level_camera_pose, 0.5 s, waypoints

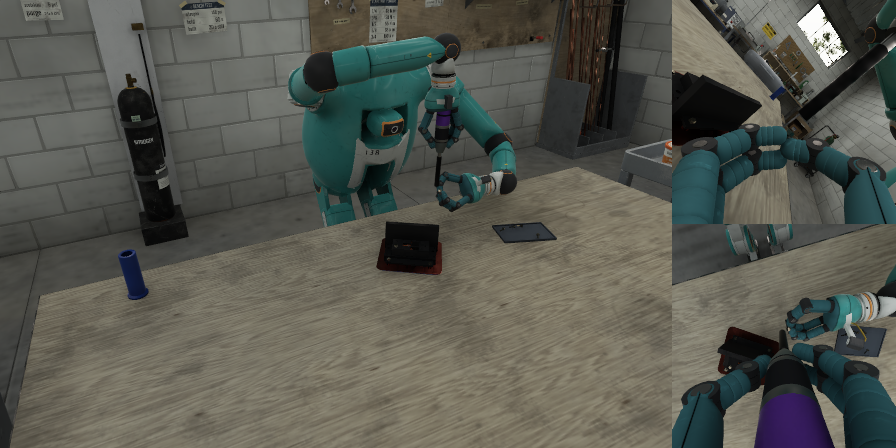R 262 394 1179, 2 100 4, 98 -3 21, 21, tips 0 -20 145, 12 16 146, -12 20 145. L 269 547 1187, -92 -4 -38, -23 -73 65, 0, tips 0 6 129, 12 -6 130, -12 -4 130. Base. Camera 664, -1 47 88, 100 3 0
R566598545502600504598497521021t500500500i500500500m500500500 L567637547408496462477427565000t500500500i500500500m500500500 B500500500

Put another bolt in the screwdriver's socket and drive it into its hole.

R565598545502600504598497521006t500528487i500480491m500474488 L565634546408487463481432571000t500500501i500503498m500500499
